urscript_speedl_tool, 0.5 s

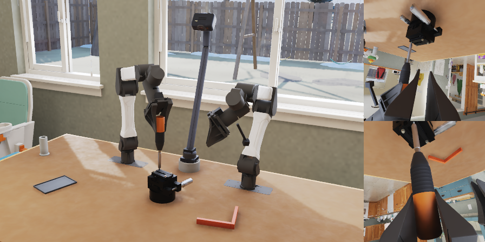R -76 455 1432, 33 72 -62, 88 0 47, 36. L 114 492 1388, -80 60 -2, 3 0 -100, 17. Camera 728, 1 28 96, 100 -2 0

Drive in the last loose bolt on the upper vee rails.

speedl(in_tool([0.003, 0.000, 0.000, 0.00, 0.01, 0.00]), a=5) # right
rq_move(167) # right
speedl(in_tool([0.000, 0.000, 0.000, 0.00, 0.00, 0.00]), a=5) # left
rq_move(198) # left
